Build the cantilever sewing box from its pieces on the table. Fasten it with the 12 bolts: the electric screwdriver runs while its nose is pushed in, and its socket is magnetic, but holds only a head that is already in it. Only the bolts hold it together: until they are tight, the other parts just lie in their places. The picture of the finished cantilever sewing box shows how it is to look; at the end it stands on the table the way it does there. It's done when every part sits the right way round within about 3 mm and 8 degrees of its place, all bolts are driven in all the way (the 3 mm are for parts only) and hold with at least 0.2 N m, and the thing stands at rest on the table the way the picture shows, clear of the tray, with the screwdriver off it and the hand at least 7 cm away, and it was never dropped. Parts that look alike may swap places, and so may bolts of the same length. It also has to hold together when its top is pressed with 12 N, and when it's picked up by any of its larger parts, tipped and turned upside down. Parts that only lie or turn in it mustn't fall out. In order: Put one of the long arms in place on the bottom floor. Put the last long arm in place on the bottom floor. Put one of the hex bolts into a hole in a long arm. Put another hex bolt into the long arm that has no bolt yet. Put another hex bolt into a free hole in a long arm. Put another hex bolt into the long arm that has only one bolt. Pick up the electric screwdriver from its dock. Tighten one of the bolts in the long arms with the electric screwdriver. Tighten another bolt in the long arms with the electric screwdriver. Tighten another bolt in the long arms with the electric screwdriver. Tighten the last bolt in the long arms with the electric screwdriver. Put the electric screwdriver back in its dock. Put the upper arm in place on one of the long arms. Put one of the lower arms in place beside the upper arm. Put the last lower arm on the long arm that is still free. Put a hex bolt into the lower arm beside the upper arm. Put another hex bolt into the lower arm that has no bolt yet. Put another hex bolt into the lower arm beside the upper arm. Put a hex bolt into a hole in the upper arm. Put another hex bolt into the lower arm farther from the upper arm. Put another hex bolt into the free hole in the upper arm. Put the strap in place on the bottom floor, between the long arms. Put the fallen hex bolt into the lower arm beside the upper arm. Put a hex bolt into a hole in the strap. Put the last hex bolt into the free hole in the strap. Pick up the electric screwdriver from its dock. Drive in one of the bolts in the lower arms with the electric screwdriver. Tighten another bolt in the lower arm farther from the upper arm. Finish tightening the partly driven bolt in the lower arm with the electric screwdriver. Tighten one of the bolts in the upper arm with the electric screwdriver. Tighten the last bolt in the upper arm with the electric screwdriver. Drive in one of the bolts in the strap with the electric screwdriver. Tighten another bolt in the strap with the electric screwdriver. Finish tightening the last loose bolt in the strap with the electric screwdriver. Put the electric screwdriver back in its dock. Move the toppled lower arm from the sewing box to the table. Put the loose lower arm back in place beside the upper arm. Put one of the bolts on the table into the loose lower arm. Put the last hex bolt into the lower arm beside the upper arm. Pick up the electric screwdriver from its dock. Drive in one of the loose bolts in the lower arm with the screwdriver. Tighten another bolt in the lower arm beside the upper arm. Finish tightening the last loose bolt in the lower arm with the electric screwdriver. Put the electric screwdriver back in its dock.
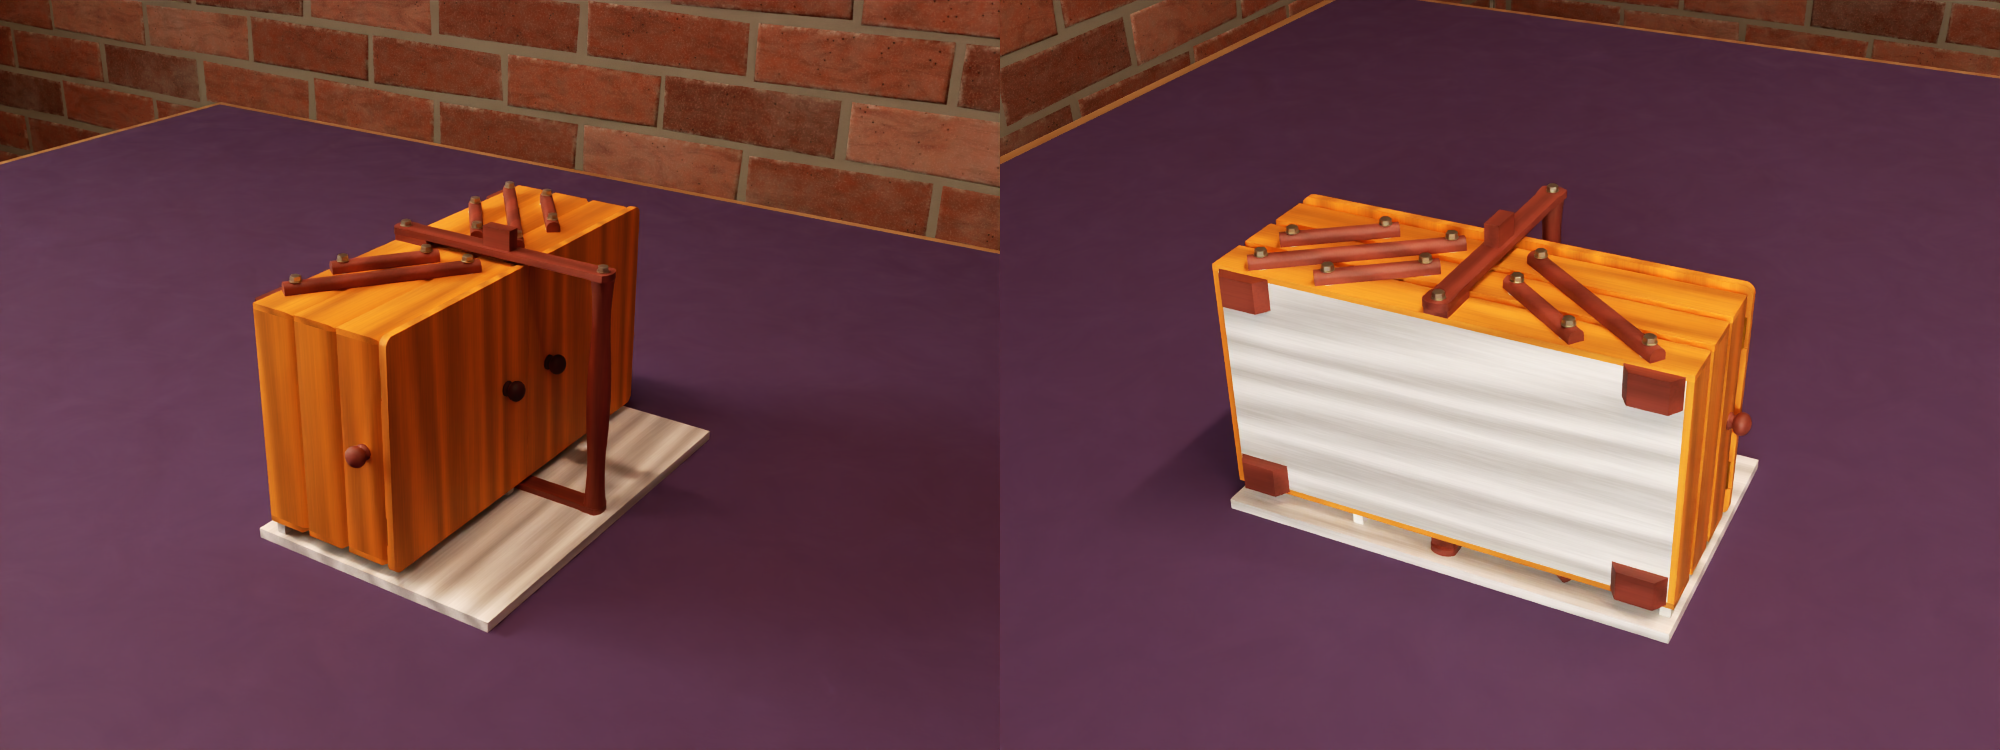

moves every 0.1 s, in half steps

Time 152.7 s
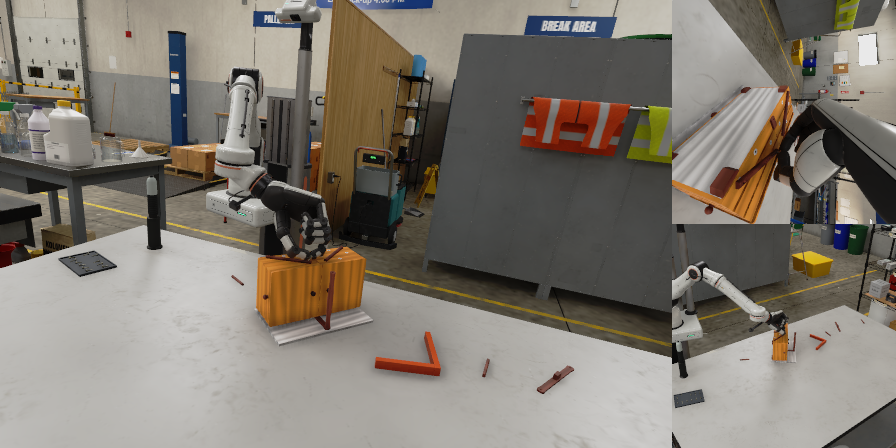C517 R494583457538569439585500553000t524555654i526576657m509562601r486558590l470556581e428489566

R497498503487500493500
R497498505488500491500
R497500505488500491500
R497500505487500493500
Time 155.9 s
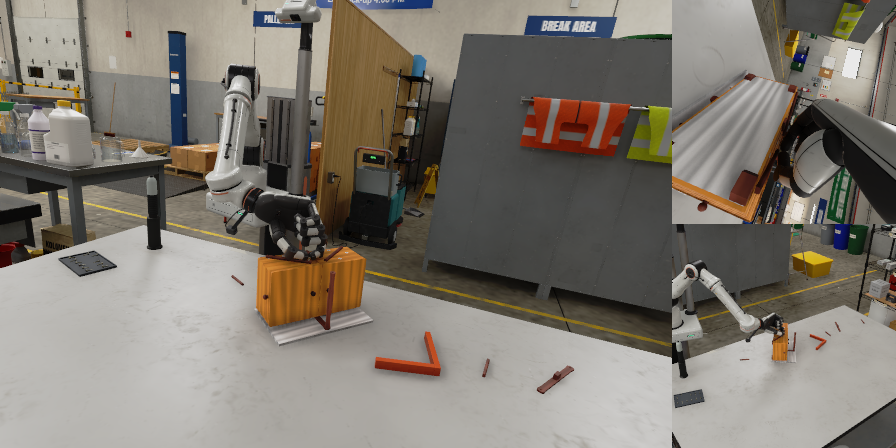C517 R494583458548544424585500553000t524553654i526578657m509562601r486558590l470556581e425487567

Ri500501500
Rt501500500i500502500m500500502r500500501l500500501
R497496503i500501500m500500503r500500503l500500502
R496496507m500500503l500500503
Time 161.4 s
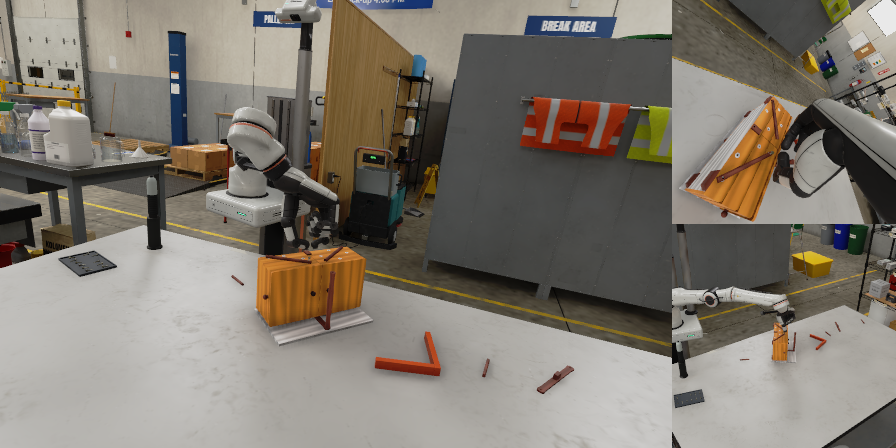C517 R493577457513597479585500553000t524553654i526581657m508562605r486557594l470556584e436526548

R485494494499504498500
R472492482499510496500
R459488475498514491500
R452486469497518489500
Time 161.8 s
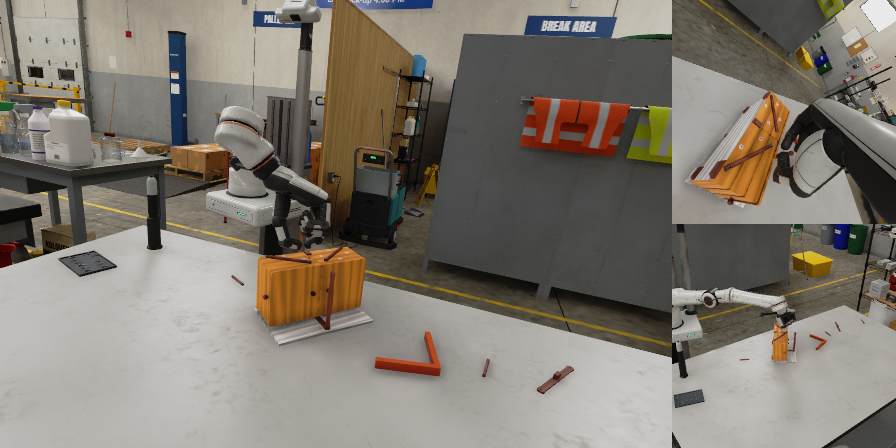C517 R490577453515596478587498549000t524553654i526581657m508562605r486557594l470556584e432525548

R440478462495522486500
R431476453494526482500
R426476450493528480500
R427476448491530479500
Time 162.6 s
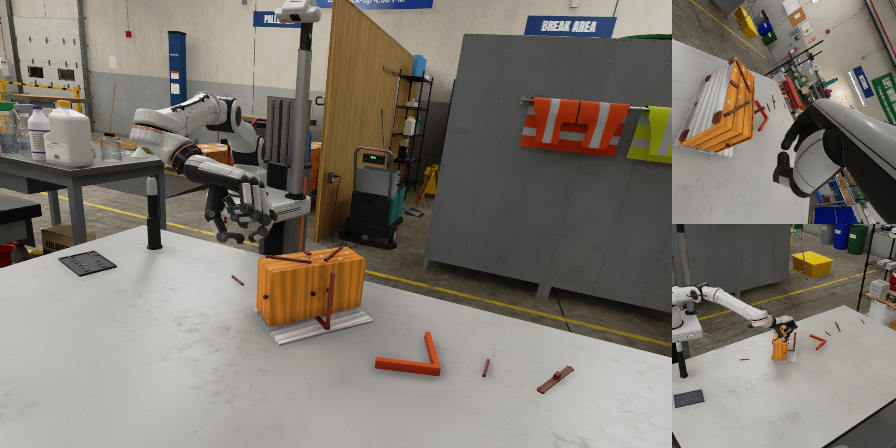C517 R460567430530586459595472511000t524553654i526581657m508562605r486557594l470556584e413511551

R444474463489530481500
R445474465489530479500
R452476469489530479500
R456478472489532481500
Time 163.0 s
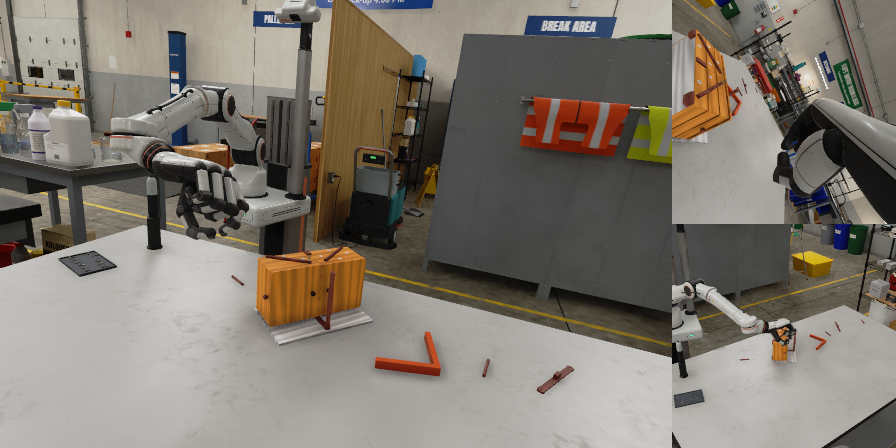C517 R449561421532578446590457492000t524553654i526581657m508562605r486557594l470556584e407504555

R459482475490532481500
R458486479490532481500
R461490484492532482500
R460490486494532482500
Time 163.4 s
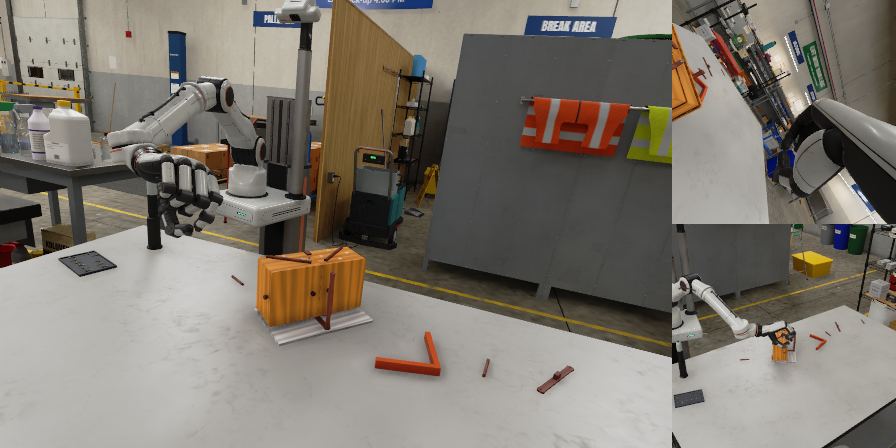C517 R439558415529570434578443474000t524553654i526581657m508562605r486557594l470556584e405497559

R460494486495532480500
R462498488497532481500
R465502493499532481500
R468504498501532482500
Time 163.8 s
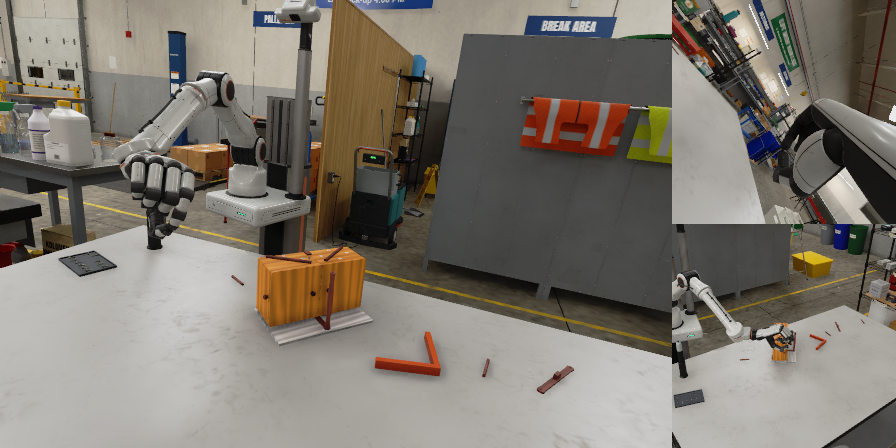C517 R430558412522565427560432458000t524553654i526581657m508562605r486557594l470556584e405493562

R467508500503532482500
R467510502503532482500
R467514506503532482500
R467516508503532482500
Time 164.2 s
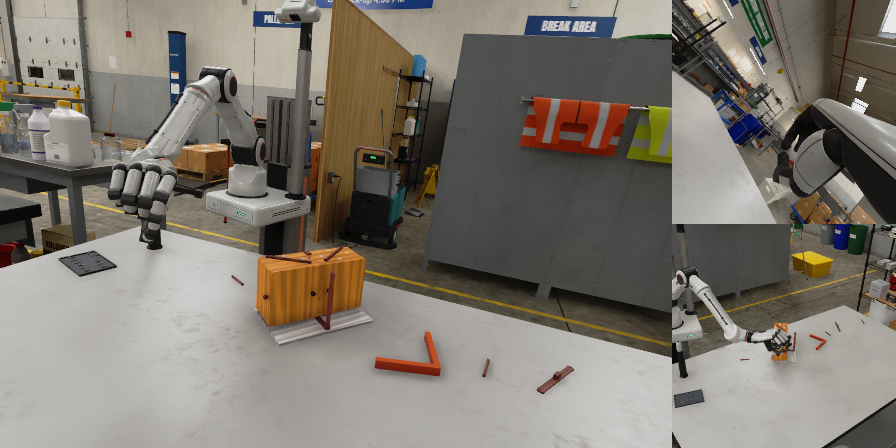C517 R422560411514564424538426445000t524553654i526581657m508562605r486557594l470556584e407490565

R466518512505532483500
R465520514505532481500
R463518515505532481500
R463520517506532483500
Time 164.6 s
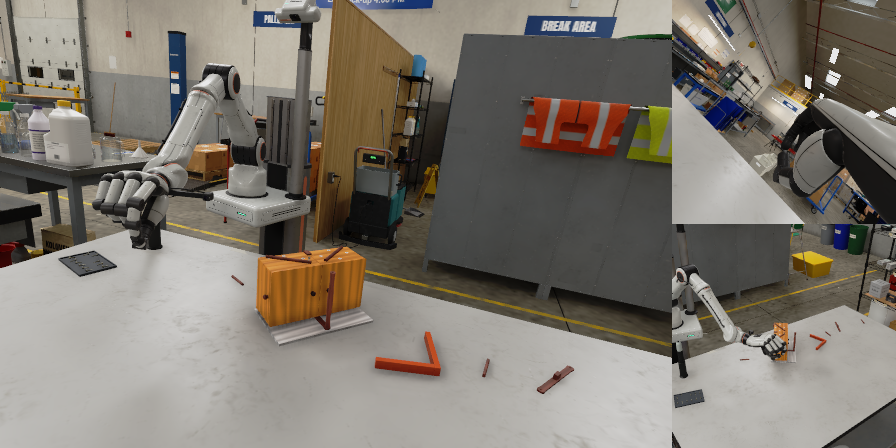C517 R413565414506565425512425435000t524553654i526581657m508562605r486557594l470556584e409488566

R462522519506532483500
R459524522505532483500
R457526524505532483500
R456528526506534483500
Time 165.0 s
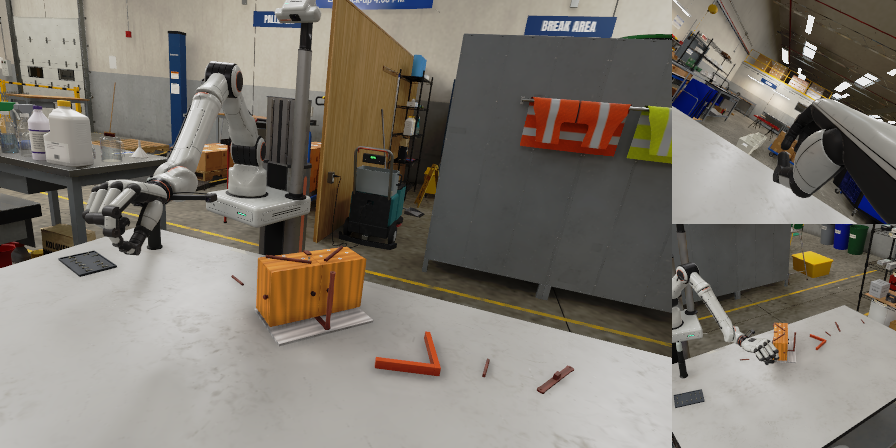C517 R403572419498569427485428432000t524553654i526581657m508562605r486557594l470556584e411486567

R456526528506534483500
R453526529505534483500
R450526533504534485500
R449528536506534485500
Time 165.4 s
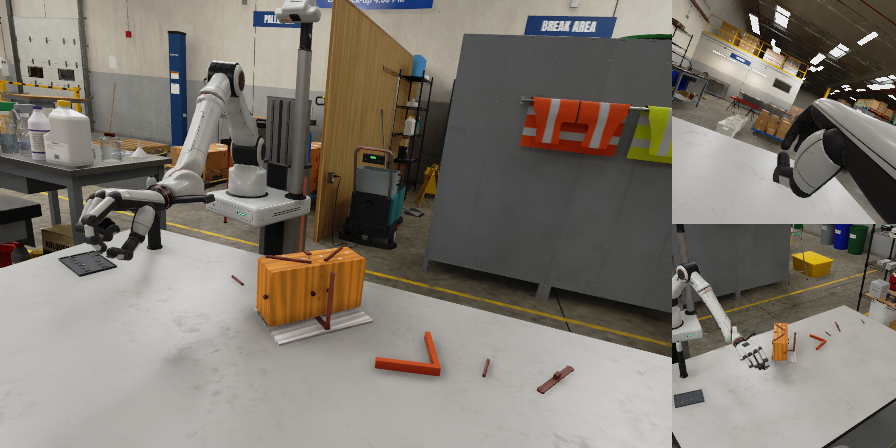C517 R393578424491572431462434436000t524553654i526581657m508562605r486557594l470556584e412486568

R448528542506534485500
R447526544506534485500
R449526547506534485500
R451524547505534487500
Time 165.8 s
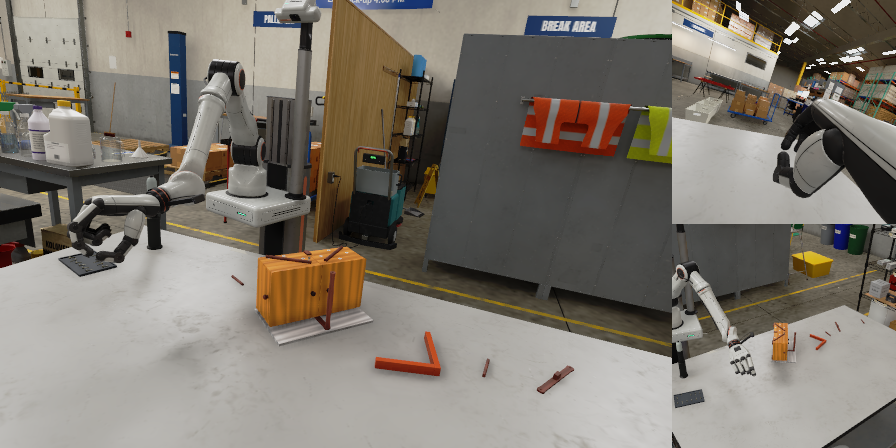C517 R381585434485576437439443446000t524553654i526581657m508562605r486557594l470556584e412485569

R450526551505536487500
R449526553506536485500
R449524555506536485500
R448524557505536487500
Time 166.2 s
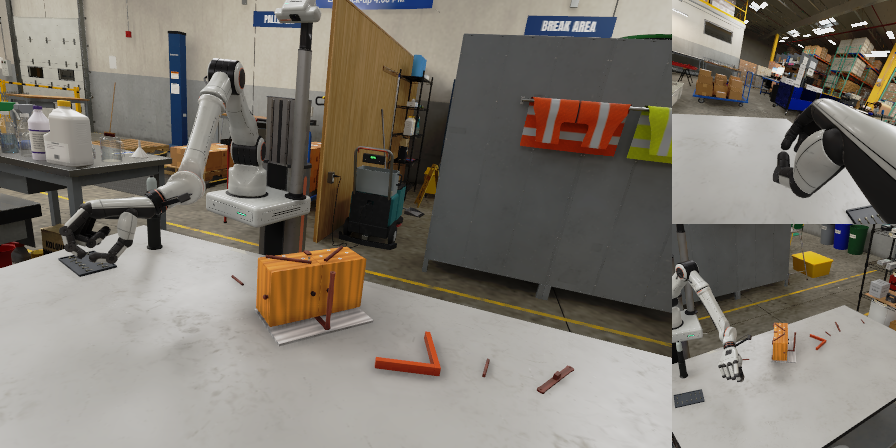C517 R368592447478581446418455464000t524553654i526581657m508562605r486557594l470556584e412484570

R451524562505536487500
R453526562505536487500
R457526563505536487500
R463528563505534487500
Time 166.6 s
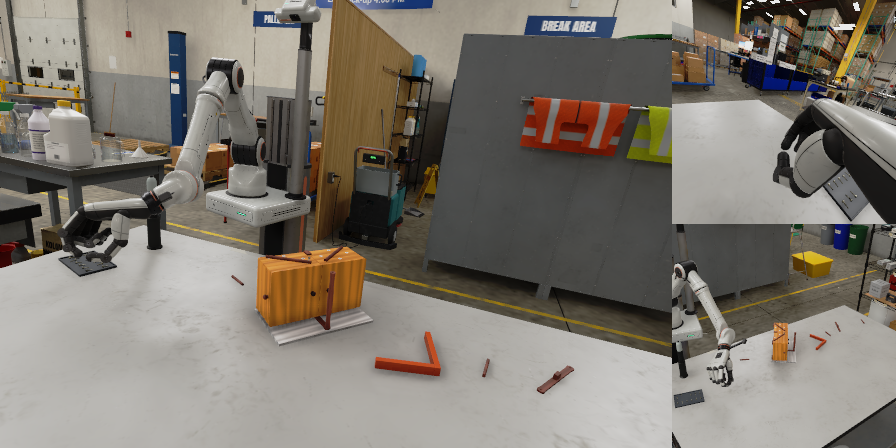C517 R357599461475586455407466487000t524553654i526581657m508562605r486557594l470556584e410483570

R467526564505534487500
R469526564506536485500
R471522565506536485500
R471520565506536485500
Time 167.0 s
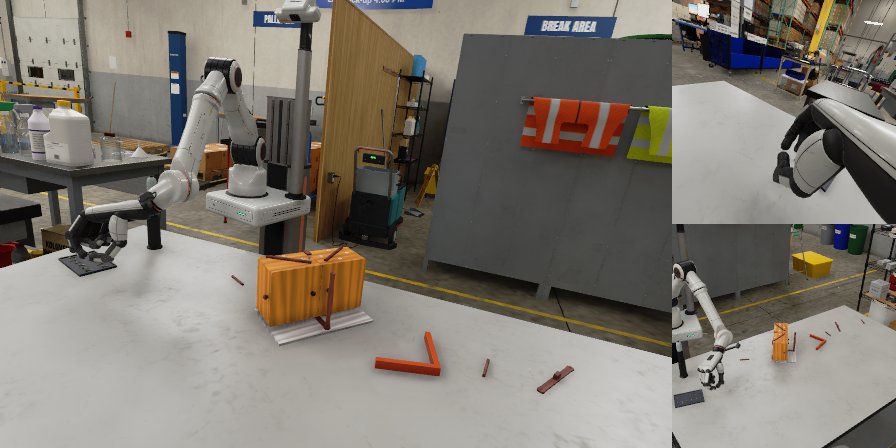C517 R351606476475590464403477511000t524553654i526581657m508562605r486557594l470556584e408483571

R473520563505534487500
R473522563504534486500
R476520562504534485500
R480518561504534485500
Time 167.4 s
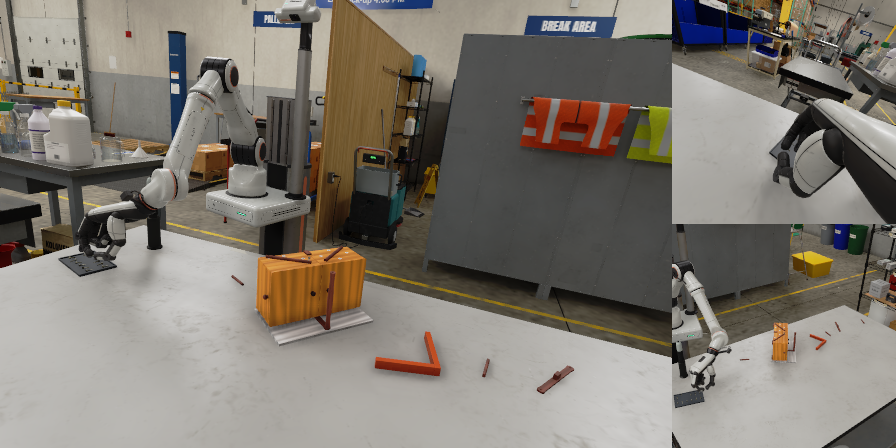C517 R345611490477593472407488535000t524553654i526581657m508562605r486557594l470556584e405483571

R483514560504536486500
R483514560504536486500
R483516558504534486500
R486516554502532486500
